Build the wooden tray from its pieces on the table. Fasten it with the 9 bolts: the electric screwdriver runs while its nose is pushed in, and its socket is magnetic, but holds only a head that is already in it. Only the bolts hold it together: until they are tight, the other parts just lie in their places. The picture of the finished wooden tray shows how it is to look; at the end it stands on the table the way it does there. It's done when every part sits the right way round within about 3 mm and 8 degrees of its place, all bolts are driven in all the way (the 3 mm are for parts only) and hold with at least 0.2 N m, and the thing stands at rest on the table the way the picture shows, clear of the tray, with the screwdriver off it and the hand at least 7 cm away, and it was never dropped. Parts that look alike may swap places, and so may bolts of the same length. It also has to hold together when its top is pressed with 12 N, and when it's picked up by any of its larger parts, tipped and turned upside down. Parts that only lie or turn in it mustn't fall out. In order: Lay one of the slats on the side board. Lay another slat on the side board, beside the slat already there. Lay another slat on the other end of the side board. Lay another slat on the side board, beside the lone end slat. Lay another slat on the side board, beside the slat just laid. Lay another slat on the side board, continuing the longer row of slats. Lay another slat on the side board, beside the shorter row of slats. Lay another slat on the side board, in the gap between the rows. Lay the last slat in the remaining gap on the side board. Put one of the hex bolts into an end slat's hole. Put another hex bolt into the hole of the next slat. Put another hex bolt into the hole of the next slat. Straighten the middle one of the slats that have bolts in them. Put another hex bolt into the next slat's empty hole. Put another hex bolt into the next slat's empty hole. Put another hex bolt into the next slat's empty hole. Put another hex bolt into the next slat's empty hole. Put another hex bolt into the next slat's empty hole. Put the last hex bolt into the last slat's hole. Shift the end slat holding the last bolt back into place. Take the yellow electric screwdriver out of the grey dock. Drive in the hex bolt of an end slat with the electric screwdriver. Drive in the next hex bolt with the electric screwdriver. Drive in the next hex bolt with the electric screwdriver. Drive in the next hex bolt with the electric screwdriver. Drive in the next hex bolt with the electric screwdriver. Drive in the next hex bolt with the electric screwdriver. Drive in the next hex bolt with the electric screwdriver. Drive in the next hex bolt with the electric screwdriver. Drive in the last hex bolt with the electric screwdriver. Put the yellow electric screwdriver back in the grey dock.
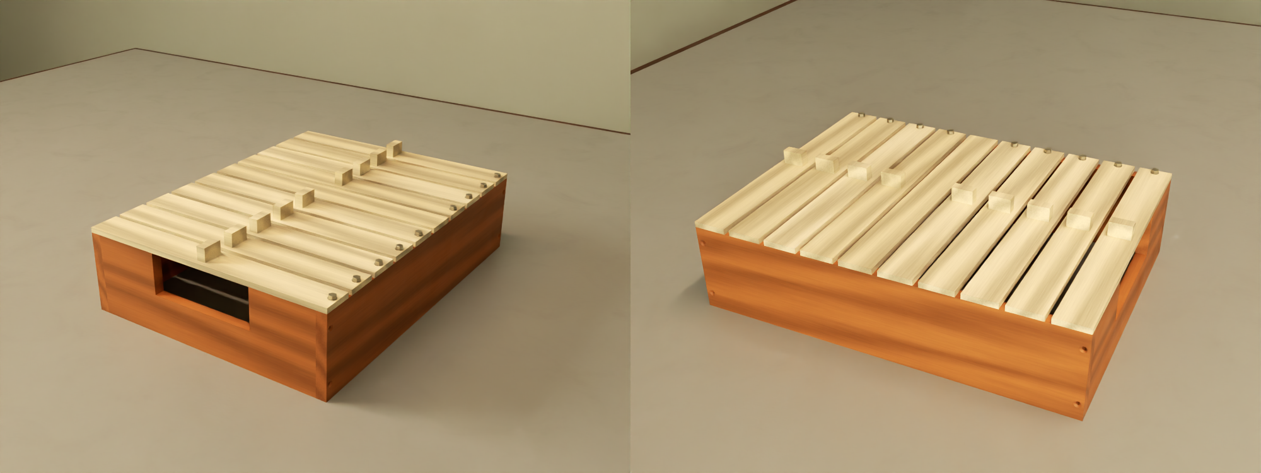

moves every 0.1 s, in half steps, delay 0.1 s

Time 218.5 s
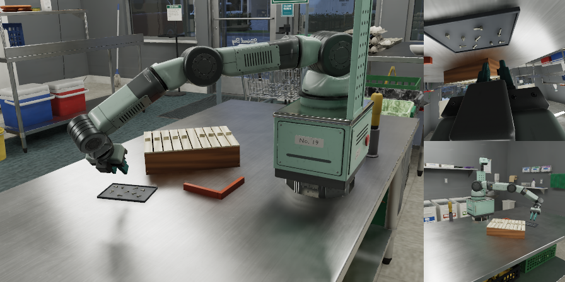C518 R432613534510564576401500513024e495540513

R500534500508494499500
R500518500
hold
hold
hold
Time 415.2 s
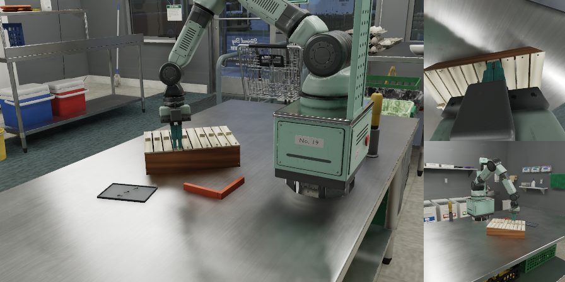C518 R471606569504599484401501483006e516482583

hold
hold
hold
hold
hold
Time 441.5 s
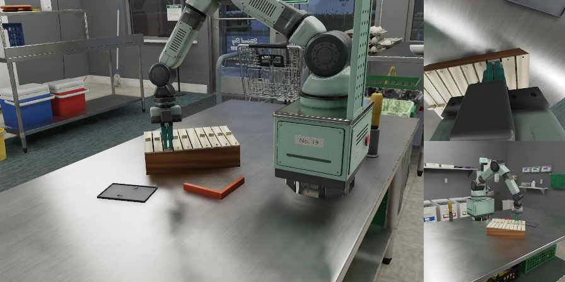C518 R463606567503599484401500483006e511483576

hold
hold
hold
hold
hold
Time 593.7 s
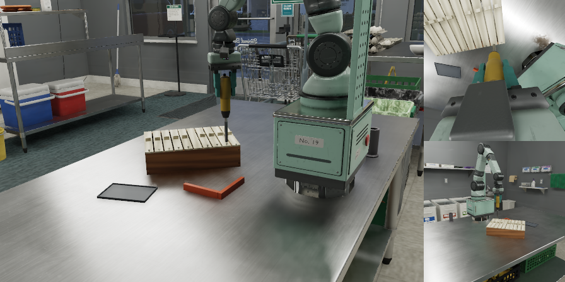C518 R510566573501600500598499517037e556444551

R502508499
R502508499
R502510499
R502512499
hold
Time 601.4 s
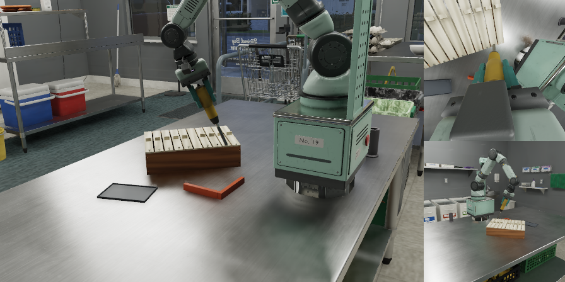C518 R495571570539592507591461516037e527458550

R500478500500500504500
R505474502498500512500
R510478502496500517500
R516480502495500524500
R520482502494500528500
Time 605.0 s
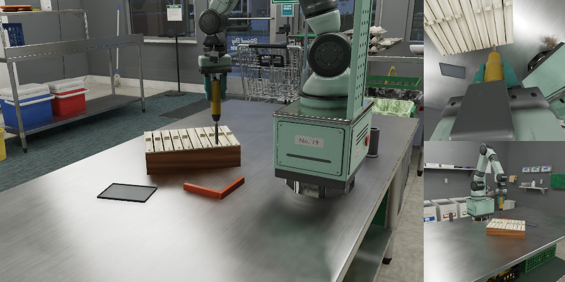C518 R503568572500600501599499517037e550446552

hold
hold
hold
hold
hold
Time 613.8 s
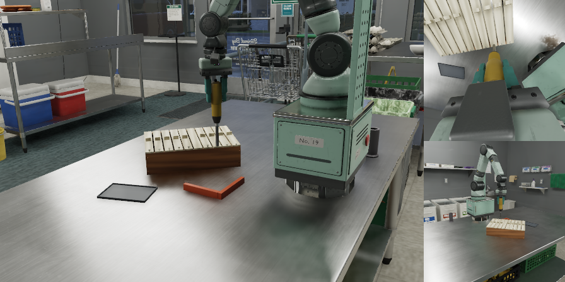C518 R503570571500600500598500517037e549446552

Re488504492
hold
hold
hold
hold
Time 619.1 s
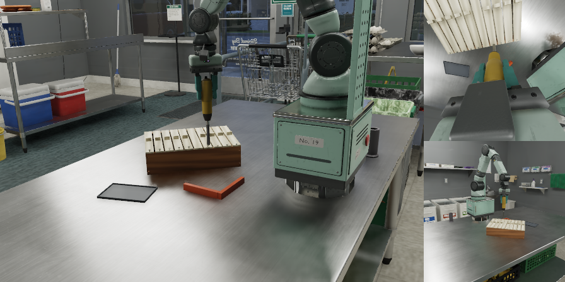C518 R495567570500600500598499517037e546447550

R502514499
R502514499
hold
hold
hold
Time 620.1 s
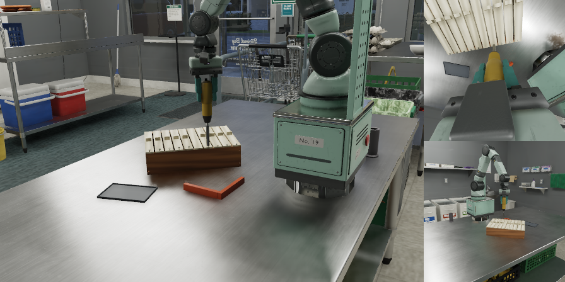C518 R495568570500600500598500517037e545448550

hold
hold
hold
hold
hold
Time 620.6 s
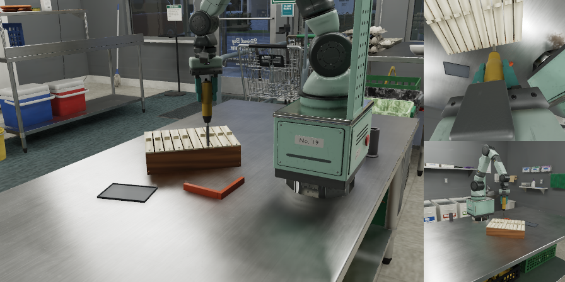C518 R495569570500600501598500517037e545448550

hold
hold
hold
hold
hold
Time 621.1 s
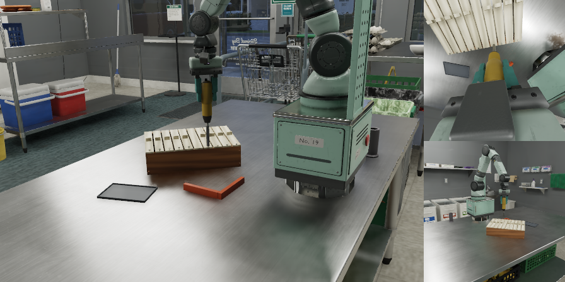C518 R495569570500600500598500517037e545448550

hold
hold
hold
R503506501
hold
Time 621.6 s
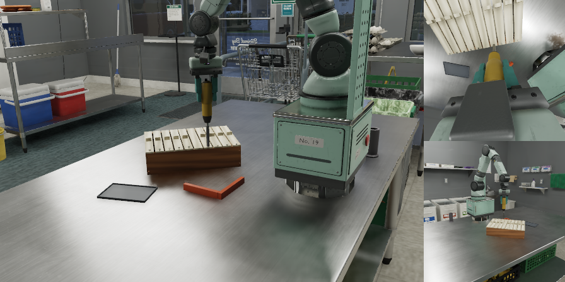C518 R495569570500600500598500518037e545448550

hold
R502508499
hold
hold
hold
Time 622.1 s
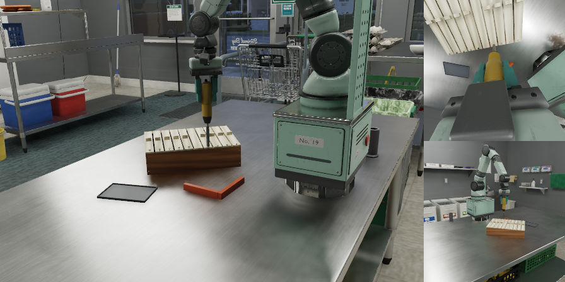C518 R495569570500600500598500517037e544448550

hold
hold
hold
R502508499
hold
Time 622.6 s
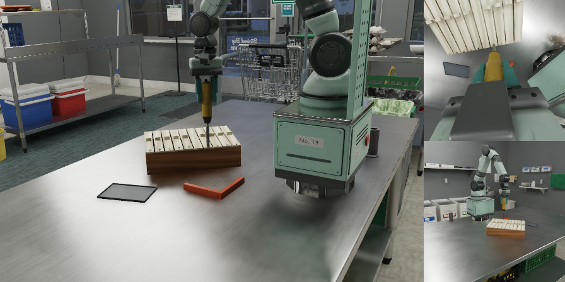C518 R495569570500600500598500517037e544448550

hold
hold
hold
hold
hold
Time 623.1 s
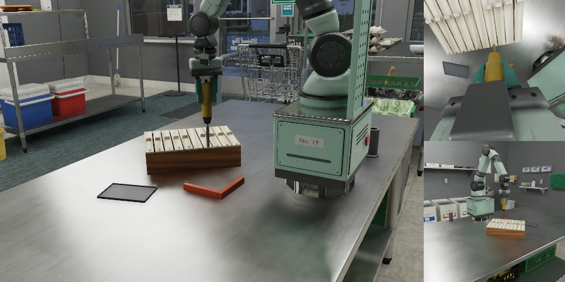C518 R495569570500600500598500518037e544448551

hold
R502508499
hold
hold
hold
hold
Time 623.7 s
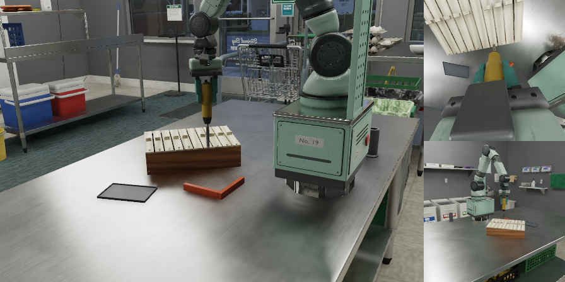C518 R495570570500600500598500518037e544448551

hold
hold
hold
hold
hold
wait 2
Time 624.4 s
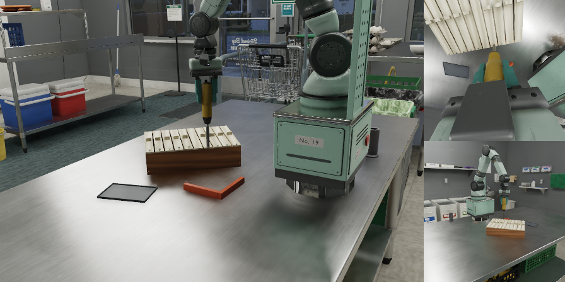C518 R495570570500600500598500517037e544448551

hold
hold
hold
hold
hold
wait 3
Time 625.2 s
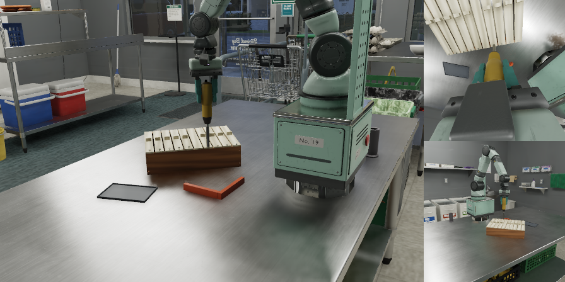C518 R495570570500600500598500517037e544448551

hold
hold
hold
hold
hold
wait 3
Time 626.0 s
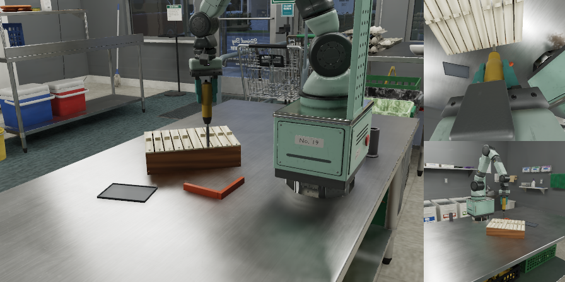C518 R495570570500600500598500517037e544448551

hold
hold
hold
hold
hold
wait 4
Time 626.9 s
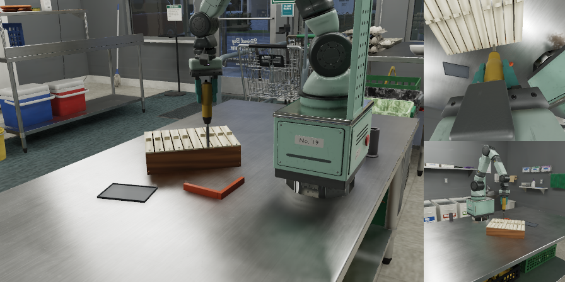C518 R495570570500600500598500517037e544448551

hold
hold
hold
hold
hold
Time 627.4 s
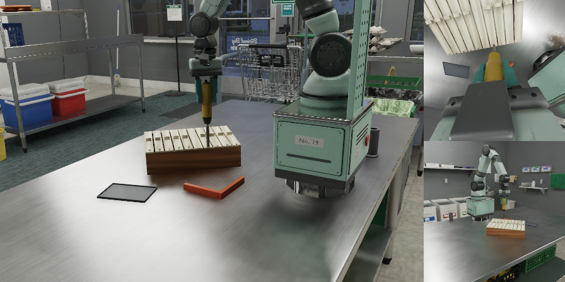C518 R495570570500600500598500517037e544448551

hold
hold
hold
hold
hold
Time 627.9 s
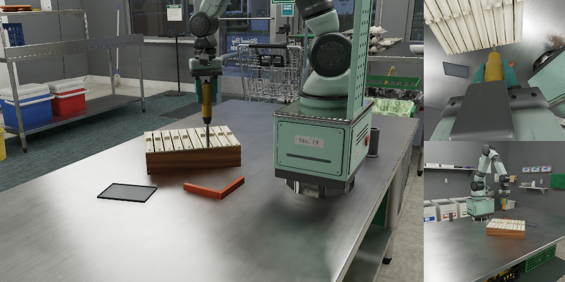C518 R495570570500600500598500517037e544448551

hold
hold
hold
hold
hold
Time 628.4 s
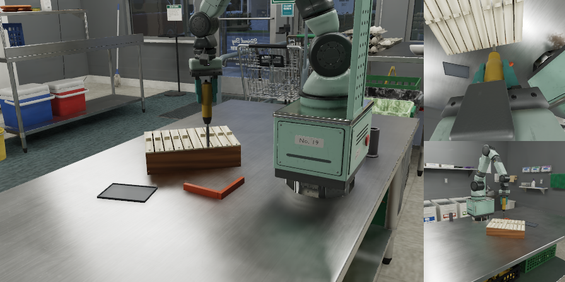C518 R495570570500600500598500517037e544448551

hold
hold
hold
hold
hold
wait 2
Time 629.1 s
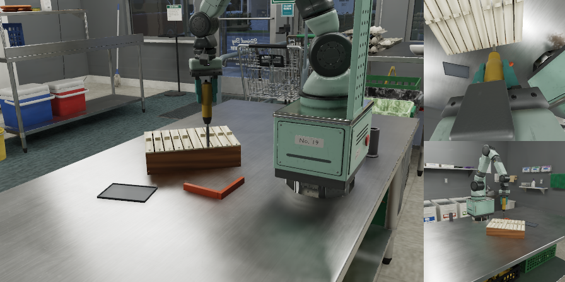C518 R495570570500600500598500517037e544448551

hold
hold
hold
hold
hold
hold
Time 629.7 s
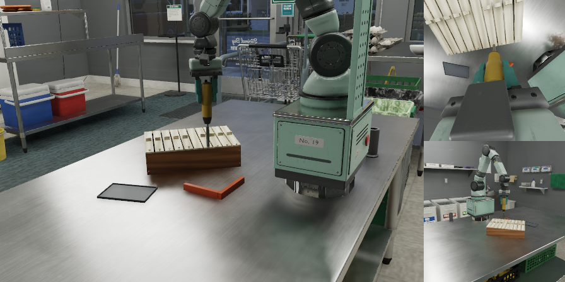C518 R495570570500600500598500517037e544448551

hold
hold
hold
hold
hold
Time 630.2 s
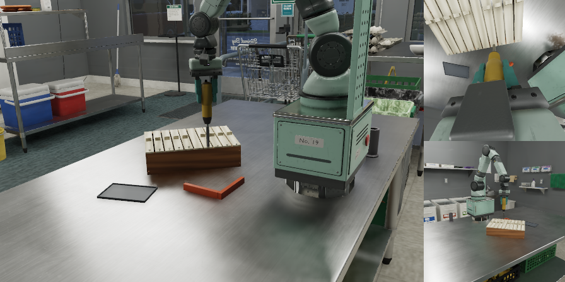C518 R495570570500600500598500517037e544448551

hold
hold
hold
hold
hold
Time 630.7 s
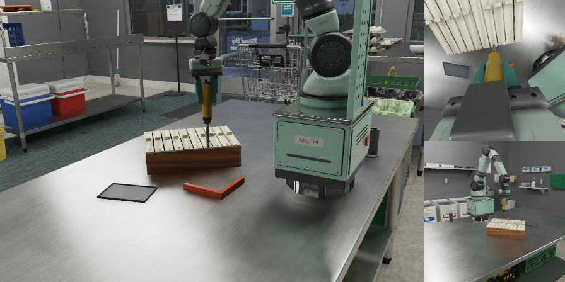C518 R495570570500600500598500517037e544448551

hold
R500506500500500496500
R490502498501500491500
R481502495503500481500
R469504493504500474500
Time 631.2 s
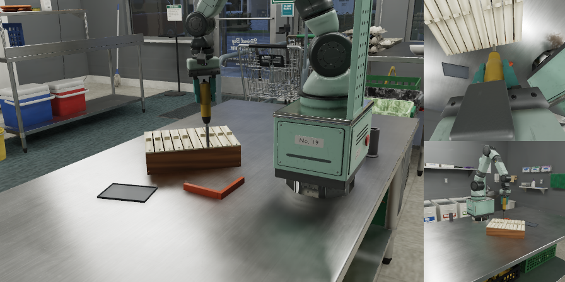C518 R493569570507600501598493517037e540450550

R463508494505500470500
R458510492506500467500
R458512492506500467500
R467512494504500474500
R474510496503500481500
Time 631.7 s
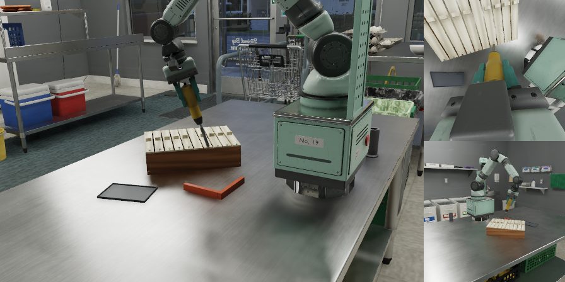C518 R482571568534594506592465516037e521462547

R485506495502500488500
R492500497
R497486499501500502500
R500476500499500507500
R499474498497500514500
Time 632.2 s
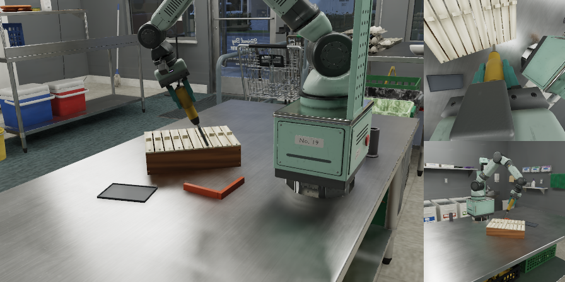C518 R480570567538592507591461516037e518465546

R499478498497500519500
R497480499496500526500
R498482501494500528500
R498486501495500530500
R500490500494500528500
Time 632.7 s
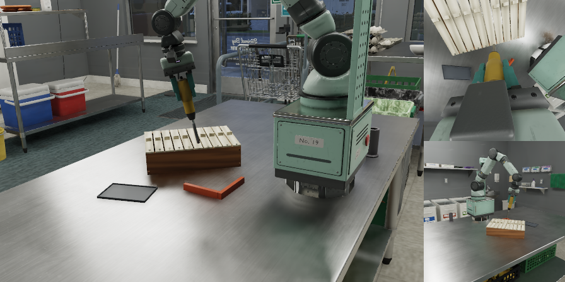C518 R480565567518598503597482517037e529456547

R500496500496500526500
R500500500497500519500
hold
R501498502499500503500
hold
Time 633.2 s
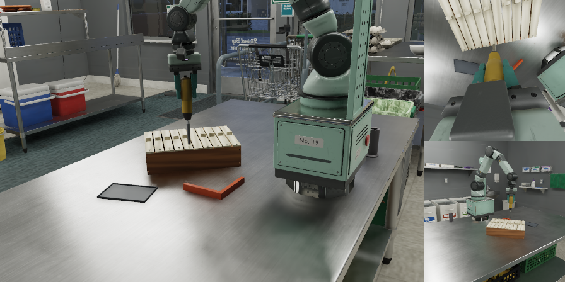C518 R480565567501600500598499517037e537451549

hold
hold
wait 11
R499502498
R497506499
R498508501
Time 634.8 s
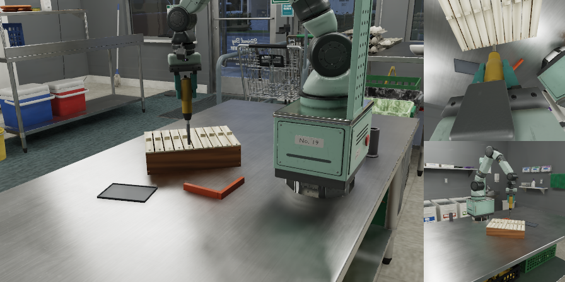C518 R480566567501600500598499517037e537451549

R501508502
R500508500
R500508500
R502508499
R503510501
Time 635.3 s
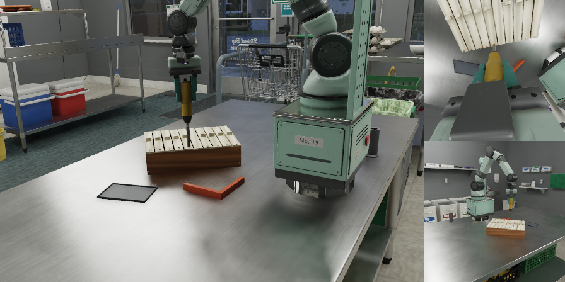C518 R480568567501600500598499517037e535452549

R502510499
hold
hold
hold
hold
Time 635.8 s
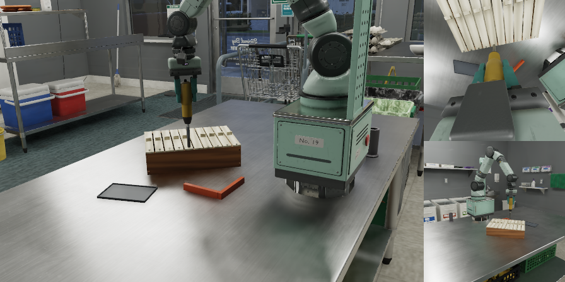C518 R480568567500600500598499517037e535453549

hold
hold
hold
hold
hold
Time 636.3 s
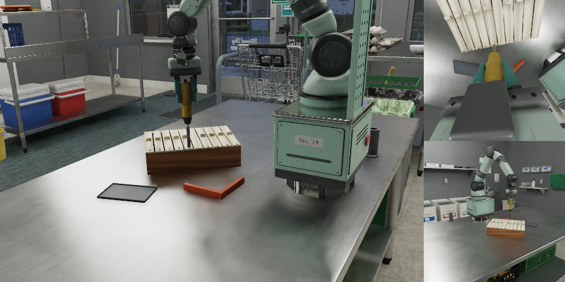C518 R480568567500600500598499517037e535453549

hold
hold
hold
hold
hold
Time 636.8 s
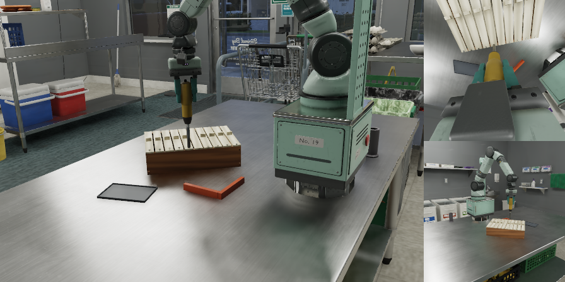C518 R480568567500600500598500517037e535453549

hold
hold
hold
hold
hold
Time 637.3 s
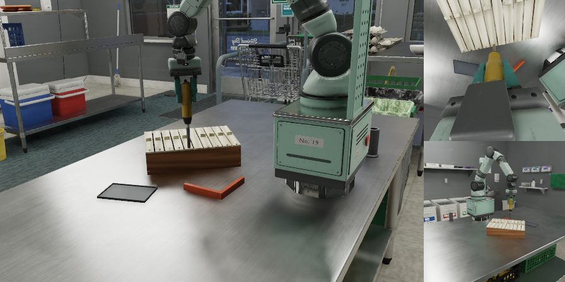C518 R480569567500600500598500517037e535453549

hold
R503506501
hold
R502506499
R502506499
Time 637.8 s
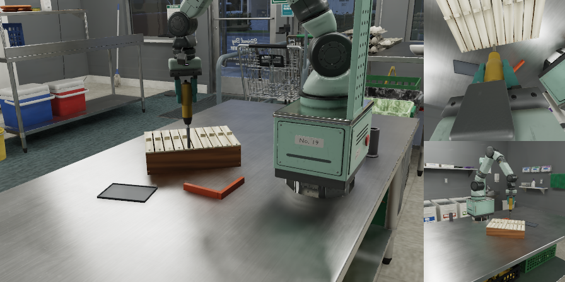C518 R480569567500600500598500517037e535453550

hold
hold
R502506499
hold
R502506499
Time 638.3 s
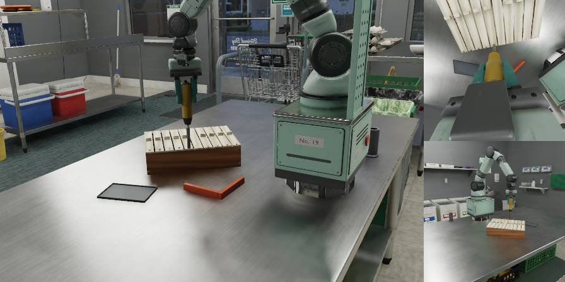C518 R480569567500600500598500517037e535453550

hold
R503508501
hold
R502506499
hold
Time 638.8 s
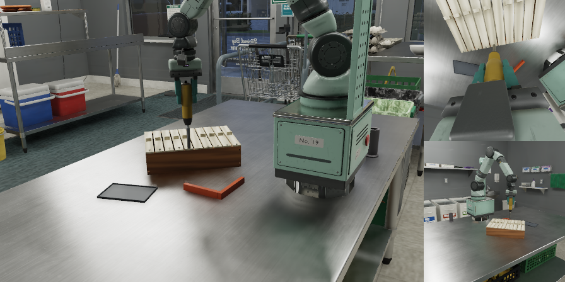C518 R480569567500600500598500518037e535453550

hold
hold
R502508499
hold
hold
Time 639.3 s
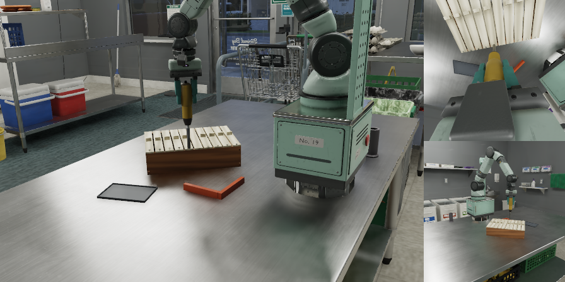C518 R480570567500600500598500517037e535453550

hold
hold
hold
hold
hold
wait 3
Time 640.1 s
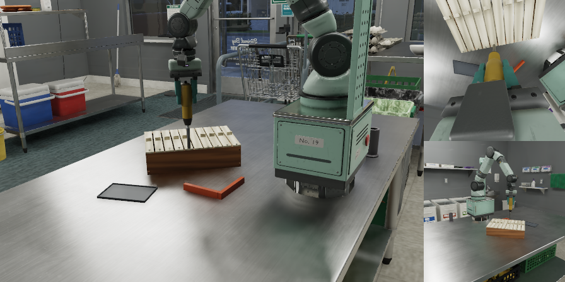C518 R480570567500600500598500517037e535453550

hold
hold
R502508499
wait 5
Re492504490
hold
hold
